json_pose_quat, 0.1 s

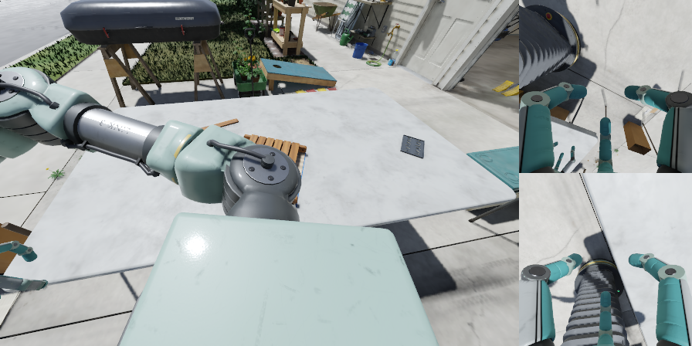R 571 -92 892, 5 -6 -100, -59 -81 2, 77, tips 0 -47 147, 40 23 147, -40 24 147. L 441 330 1031, 0 0 -100, 26 97 0, 60, tips 0 38 139, 33 -19 140, -32 -19 139. Base. Head -85 50. Camera 33 -75 1345, 5 -64 -77, -100 -9 0
{"right": {"position": [0.571, -0.092, 0.892], "rotation": [0.020, 0.950, -0.311, 0.031], "gripper": 0.077, "thumb": [0.000, -0.047, 0.147], "index": [0.040, 0.023, 0.147], "middle": [-0.040, 0.024, 0.147]}, "left": {"position": [0.441, 0.330, 1.031], "rotation": [0.000, -0.130, -0.992, 0.001], "gripper": 0.060, "thumb": [0.000, 0.038, 0.139], "index": [0.033, -0.019, 0.140], "middle": [-0.032, -0.019, 0.139]}, "base": [0.000, 0.000, 0.000], "head": [-1.485, 0.881]}

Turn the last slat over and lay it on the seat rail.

{"right": {"position": [0.558, -0.147, 0.891], "rotation": [0.036, 0.923, -0.380, 0.054], "gripper": 0.086, "thumb": [0.000, -0.051, 0.147], "index": [0.044, 0.026, 0.147], "middle": [-0.044, 0.026, 0.146]}, "left": {"middle": [-0.033, -0.019, 0.140]}}
